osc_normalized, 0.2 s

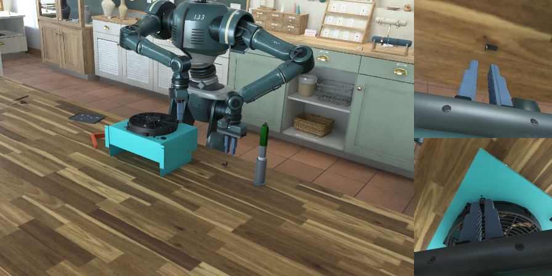R 364 168 180, -1 0 -100, 70 71 0, 7. L 281 362 62, 0 0 -100, -1 -100 0, 17. Base. Camera 1641 1207 770, -75 -53 -38, -59 80 5

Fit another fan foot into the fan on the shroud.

[0.000, 0.000, -0.010, 0.000, 0.000, 0.000, 0.92, 0.000, 0.000, 0.000, 0.000, 0.000, 0.000, 0.70, 0.000, 0.000, 0.000]
